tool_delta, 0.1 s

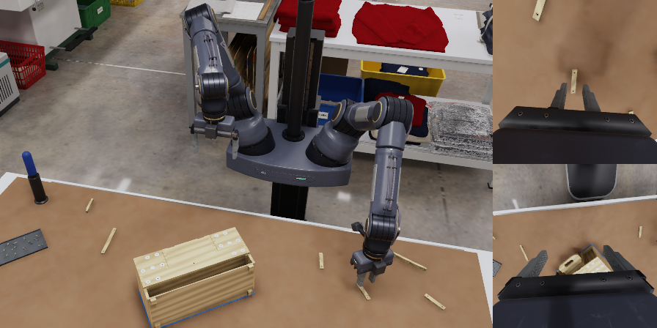R -78 860 1158, 0 100 0, 98 0 -22, 110. L 374 1133 901, -1 100 1, 94 0 35, 30. Base. Camera 1186, 1 62 79, 100 -2 0

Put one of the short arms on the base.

R500500500 L499499515500499499500
